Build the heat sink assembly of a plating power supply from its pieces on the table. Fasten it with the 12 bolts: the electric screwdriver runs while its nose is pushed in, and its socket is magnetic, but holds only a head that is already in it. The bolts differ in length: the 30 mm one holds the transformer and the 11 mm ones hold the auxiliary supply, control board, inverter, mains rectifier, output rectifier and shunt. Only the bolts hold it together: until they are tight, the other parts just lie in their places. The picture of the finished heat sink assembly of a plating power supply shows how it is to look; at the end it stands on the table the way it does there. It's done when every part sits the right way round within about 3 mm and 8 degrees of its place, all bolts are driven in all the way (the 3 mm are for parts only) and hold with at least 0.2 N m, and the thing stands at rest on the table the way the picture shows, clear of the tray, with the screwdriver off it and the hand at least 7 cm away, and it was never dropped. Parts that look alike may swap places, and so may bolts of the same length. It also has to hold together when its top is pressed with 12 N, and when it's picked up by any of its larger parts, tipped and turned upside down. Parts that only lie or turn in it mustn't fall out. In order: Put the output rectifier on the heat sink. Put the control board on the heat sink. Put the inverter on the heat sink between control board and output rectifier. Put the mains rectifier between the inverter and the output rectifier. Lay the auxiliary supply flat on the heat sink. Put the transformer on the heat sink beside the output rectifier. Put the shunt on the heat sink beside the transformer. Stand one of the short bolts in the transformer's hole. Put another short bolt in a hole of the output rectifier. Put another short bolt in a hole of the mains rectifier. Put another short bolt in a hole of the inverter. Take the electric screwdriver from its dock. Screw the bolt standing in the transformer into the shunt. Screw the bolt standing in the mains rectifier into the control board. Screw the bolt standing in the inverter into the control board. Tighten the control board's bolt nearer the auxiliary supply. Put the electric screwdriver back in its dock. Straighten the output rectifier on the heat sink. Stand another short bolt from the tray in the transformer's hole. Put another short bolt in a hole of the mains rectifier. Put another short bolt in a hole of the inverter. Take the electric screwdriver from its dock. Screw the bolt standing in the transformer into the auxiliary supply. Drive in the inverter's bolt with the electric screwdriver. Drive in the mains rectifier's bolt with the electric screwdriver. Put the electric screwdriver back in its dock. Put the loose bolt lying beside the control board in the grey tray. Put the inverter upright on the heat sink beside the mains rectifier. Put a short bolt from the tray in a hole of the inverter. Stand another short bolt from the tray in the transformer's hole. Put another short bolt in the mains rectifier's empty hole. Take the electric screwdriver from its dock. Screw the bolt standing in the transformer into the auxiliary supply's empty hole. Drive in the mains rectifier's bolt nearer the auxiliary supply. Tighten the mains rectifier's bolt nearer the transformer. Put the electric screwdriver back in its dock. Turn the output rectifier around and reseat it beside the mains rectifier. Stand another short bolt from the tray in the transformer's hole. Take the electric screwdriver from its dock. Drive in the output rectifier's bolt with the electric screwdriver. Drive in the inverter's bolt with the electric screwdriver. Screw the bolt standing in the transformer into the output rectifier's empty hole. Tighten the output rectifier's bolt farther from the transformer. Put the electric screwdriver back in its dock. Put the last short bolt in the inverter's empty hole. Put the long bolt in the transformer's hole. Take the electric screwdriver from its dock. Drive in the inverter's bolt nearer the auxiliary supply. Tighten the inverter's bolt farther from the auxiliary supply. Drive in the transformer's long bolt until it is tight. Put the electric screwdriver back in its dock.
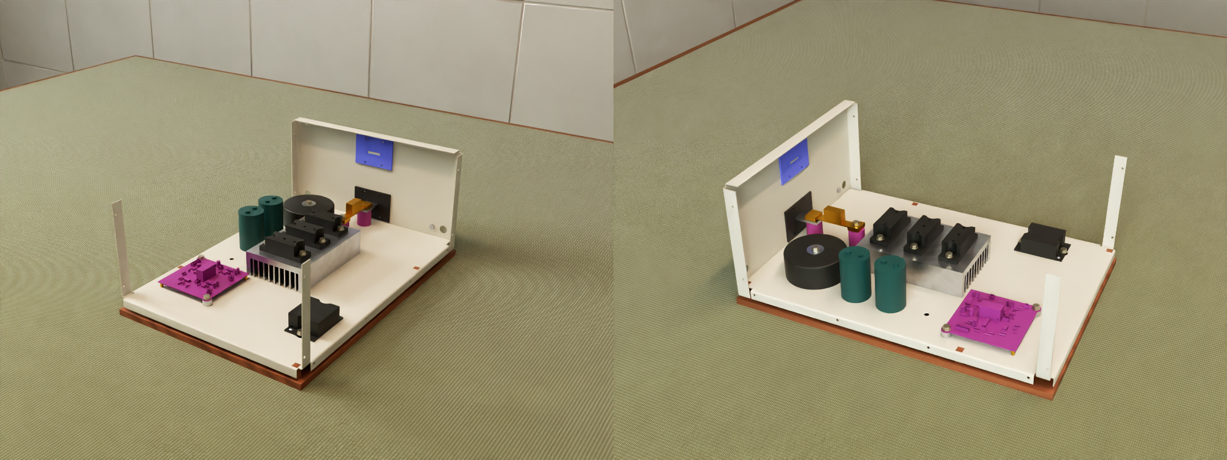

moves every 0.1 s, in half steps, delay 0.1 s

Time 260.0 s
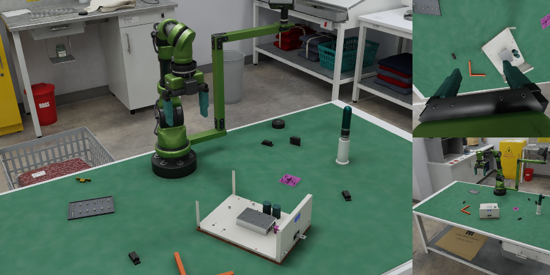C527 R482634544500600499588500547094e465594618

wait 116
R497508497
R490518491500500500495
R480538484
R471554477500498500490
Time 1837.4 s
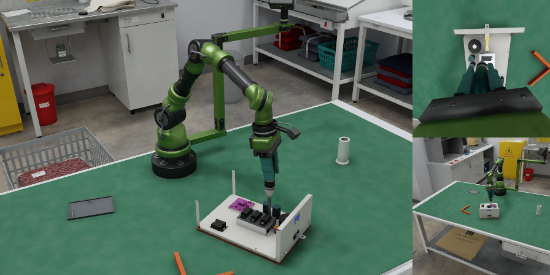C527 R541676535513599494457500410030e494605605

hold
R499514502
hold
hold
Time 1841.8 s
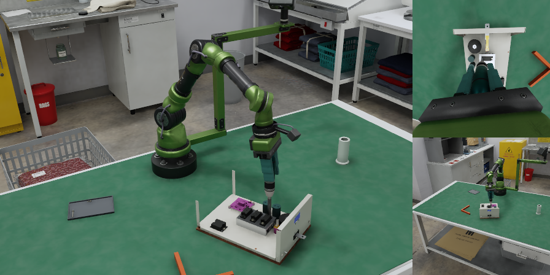C527 R541677535513599494457500410030e495605605

hold
hold
hold
hold
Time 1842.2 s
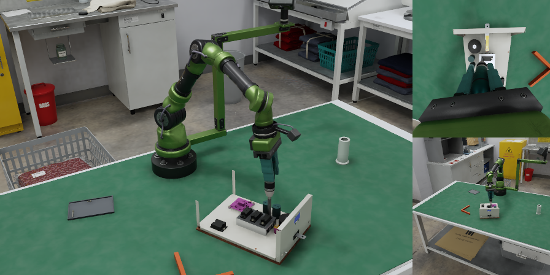C527 R541677535513599494457500410030e495605605

hold
hold
hold
hold
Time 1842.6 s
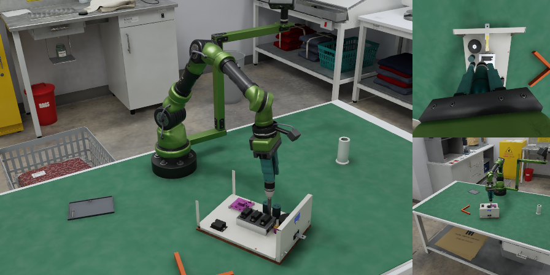C527 R541677535513599494457500410030e495605605

hold
hold
hold
hold
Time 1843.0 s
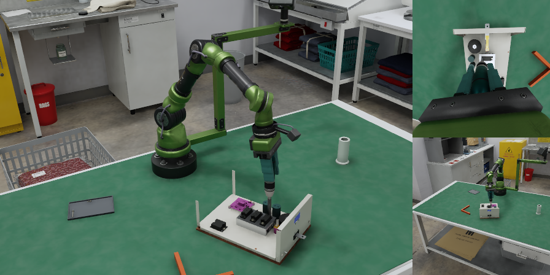C527 R541677535513599494457500410030e495605605

hold
hold
hold
hold
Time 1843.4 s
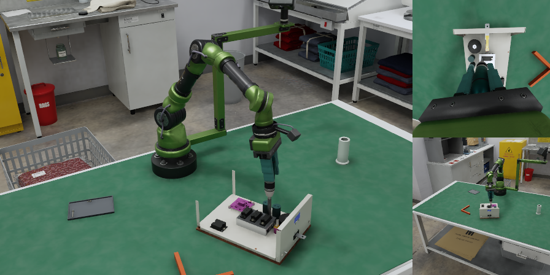C527 R541677535513599494457500410030e495605605

hold
hold
hold
hold
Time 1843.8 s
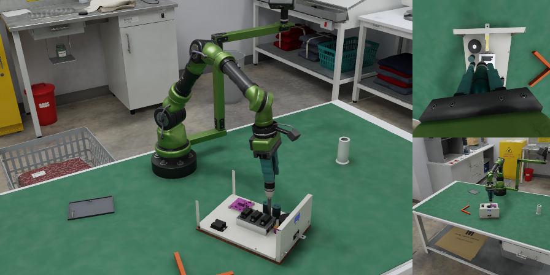C527 R541677535513599494457500410030e495605605

hold
hold
hold
hold
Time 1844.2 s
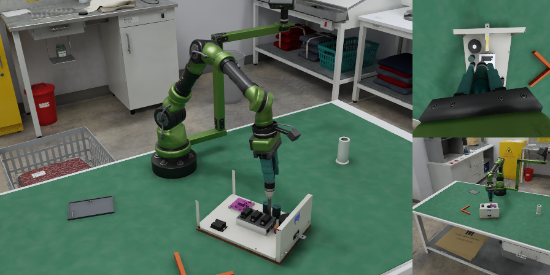C527 R541677535513599494457500410030e495605605

hold
hold
hold
hold
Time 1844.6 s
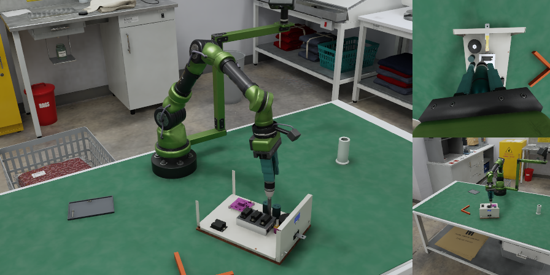C527 R541677535513599494457500410030e495605605

hold
hold
hold
hold
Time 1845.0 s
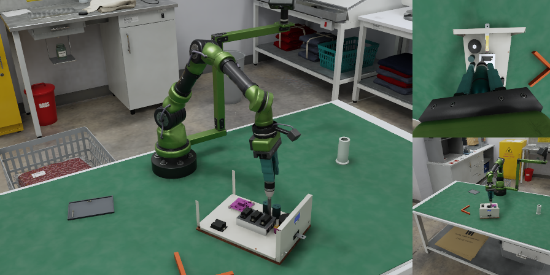C527 R541677535513599494457500410030e495605605

hold
hold
hold
R499508502
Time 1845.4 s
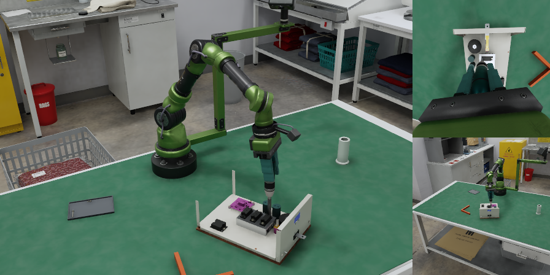C527 R541677535513599494457500410030e495605605

R499506502
R502500501
R502494501
R500486500
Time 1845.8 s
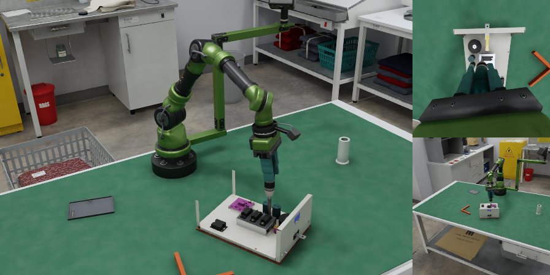C527 R541677535513599493457500410030e495605605

R500480500
R499472498
R493474494
R484478485
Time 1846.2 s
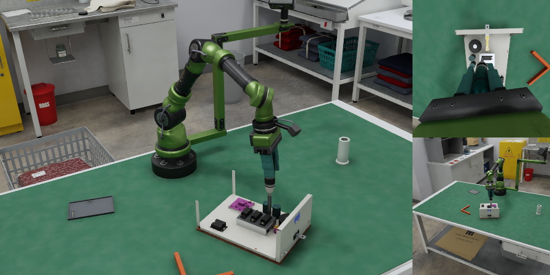C527 R541673535513599494457500410030e495605605

R477480479
R473482473500502500500
R473484473
R479488479
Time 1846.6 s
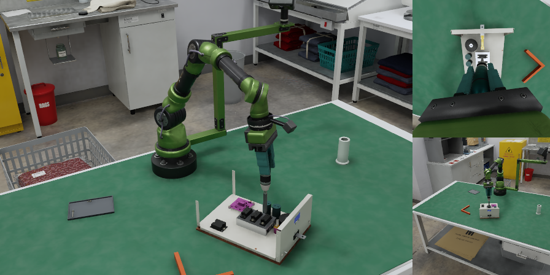C527 R537669531513599494456500410030e493605603

R491492487499500502500
R497496495
R499498498
hold
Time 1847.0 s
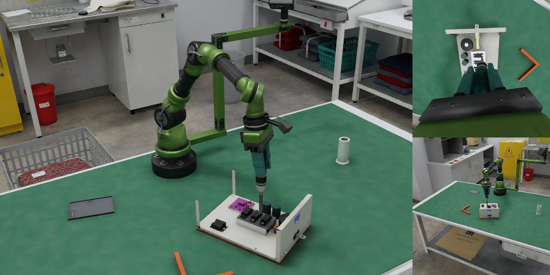C527 R534667528512599493456500410030e493606602

R500498500
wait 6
R500500500
R501504498
R503510497
R507516498
